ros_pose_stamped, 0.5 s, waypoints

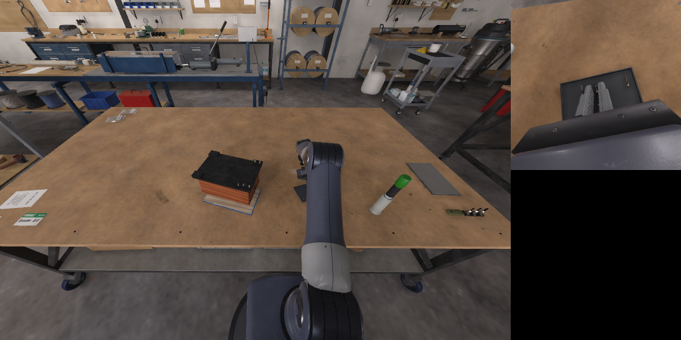R 542 -132 21, -62 -22 -75, -33 94 0, 12. Base. Head 0 45. Camera 23 153 698, 70 0 -71, 0 -100 0
pose: {position: {x: 0.5418, y: -0.1323, z: 0.0212}, orientation: {x: 0.159, y: -0.922, z: 0.058, w: 0.348}}
gripper: {position: 0.0120}
base: {forward: 0.0000, left: 0.0000, turn_left: 0.000}
head: {pan: -0.001, tilt: 0.792}

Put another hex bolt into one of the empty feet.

pose: {position: {x: 0.5416, y: -0.1321, z: 0.0188}, orientation: {x: 0.159, y: -0.922, z: 0.058, w: 0.348}}
base: {forward: -0.0001, left: 0.0001, turn_left: 0.000}
